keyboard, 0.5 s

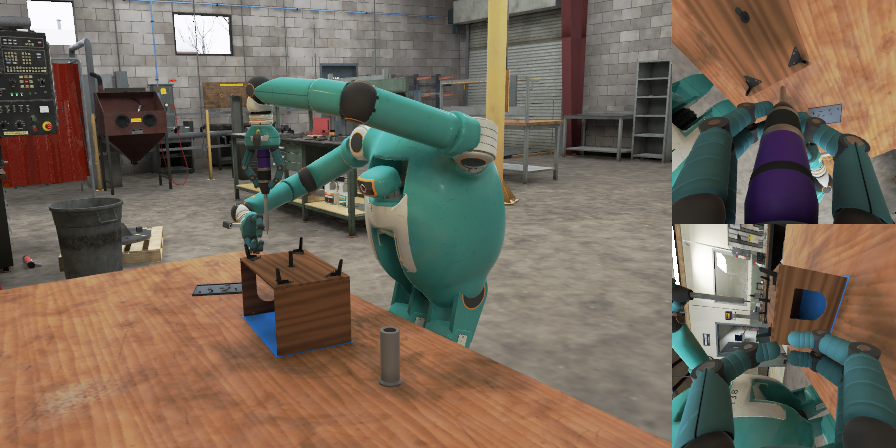R -234 393 1714, 34 17 -92, -25 96 9, 7, tips 0 -12 130, 12 12 131, -12 12 131. L -192 207 1569, 0 100 2, -99 -1 11, 21, tips 0 20 144, 12 -19 146, -12 -18 146. Base. Camera 1319, -1 20 98, 100 3 0

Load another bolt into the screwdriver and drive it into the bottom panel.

R> a25 f18 w12 i29 e17 l33 x1 L> d14 r1 s78 q20 x15
